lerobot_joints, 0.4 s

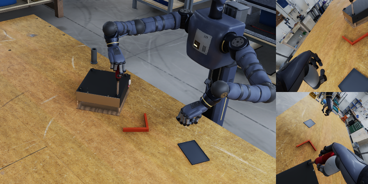R joints 87 8 -58 45 89 -87 -47, 657 -20 258, 0 -8 -100, 12 99 -8, 22, tips 15 30 123, 24 66 125, 6 67 124, -10 43 56, -22 42 51. L joints 58 67 -40 84 86 -73 -18, 579 434 207, 0 0 -100, -89 46 0, 3, tips 18 -34 106, 18 -60 108, 6 -43 74, -10 -40 66, -21 -39 60. Torso joints 630. Base. Camera 1475 1273 1152, -49 -67 -55, -83 56 6
{"right_j1.pos": 87.3, "right_j2.pos": 7.6, "right_j3.pos": -58.3, "right_j4.pos": 44.9, "right_j5.pos": 89.3, "right_j6.pos": -87.4, "right_j7.pos": -47.4, "right_grip.pos": 23, "right_thumb_x.pos": 15.0, "right_thumb_y.pos": 29.6, "right_thumb_z.pos": 123.5, "right_index_x.pos": 23.8, "right_index_y.pos": 66.2, "right_index_z.pos": 124.9, "right_middle_x.pos": 6.2, "right_middle_y.pos": 66.7, "right_middle_z.pos": 124.5, "right_ring_x.pos": -9.8, "right_ring_y.pos": 42.8, "right_ring_z.pos": 55.6, "right_little_x.pos": -21.7, "right_little_y.pos": 41.6, "right_little_z.pos": 50.8, "left_j1.pos": 58.0, "left_j2.pos": 67.0, "left_j3.pos": -39.8, "left_j4.pos": 84.1, "left_j5.pos": 86.4, "left_j6.pos": -73.1, "left_j7.pos": -17.6, "left_grip.pos": 3, "left_thumb_x.pos": 17.6, "left_thumb_y.pos": -33.9, "left_thumb_z.pos": 106.3, "left_index_x.pos": 18.4, "left_index_y.pos": -60.2, "left_index_z.pos": 108.2, "left_middle_x.pos": 6.5, "left_middle_y.pos": -43.2, "left_middle_z.pos": 74.3, "left_ring_x.pos": -10.4, "left_ring_y.pos": -40.4, "left_ring_z.pos": 65.5, "left_little_x.pos": -21.4, "left_little_y.pos": -39.0, "left_little_z.pos": 59.6, "t1.pos": 630.2, "forward.pos": 0.0, "left.pos": 0.0, "turn_left.pos": 0.0}

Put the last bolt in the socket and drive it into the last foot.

{"right_j1.pos": 87.1, "right_j2.pos": 7.9, "right_j3.pos": -58.4, "right_j4.pos": 45.7, "right_j5.pos": 89.1, "right_j6.pos": -87.5, "right_j7.pos": -47.0, "right_grip.pos": 7, "right_thumb_x.pos": 15.9, "right_thumb_y.pos": 48.6, "right_thumb_z.pos": 117.0, "right_index_x.pos": 22.4, "right_index_y.pos": 57.4, "right_index_z.pos": 122.7, "right_middle_x.pos": 6.5, "right_middle_y.pos": 57.8, "right_middle_z.pos": 121.8, "right_ring_x.pos": -10.1, "right_ring_y.pos": 42.8, "right_ring_z.pos": 55.6, "right_little_x.pos": -21.0, "right_little_y.pos": 40.8, "right_little_z.pos": 51.7, "left_j1.pos": 58.1, "left_j2.pos": 66.9, "left_j3.pos": -39.8, "left_j4.pos": 84.0, "left_j5.pos": 86.4, "left_j6.pos": -73.1, "left_j7.pos": -17.6, "left_grip.pos": 3, "left_thumb_x.pos": 17.7, "left_thumb_y.pos": -33.9, "left_thumb_z.pos": 106.3, "left_index_x.pos": 18.0, "left_index_y.pos": -60.1, "left_index_z.pos": 108.2, "left_middle_x.pos": 6.4, "left_middle_y.pos": -43.4, "left_middle_z.pos": 73.7, "left_ring_x.pos": -10.4, "left_ring_y.pos": -40.4, "left_ring_z.pos": 65.5, "left_little_x.pos": -21.0, "left_little_y.pos": -39.0, "left_little_z.pos": 58.8, "t1.pos": 630.2, "forward.pos": 0.0, "left.pos": 0.0, "turn_left.pos": 0.0}
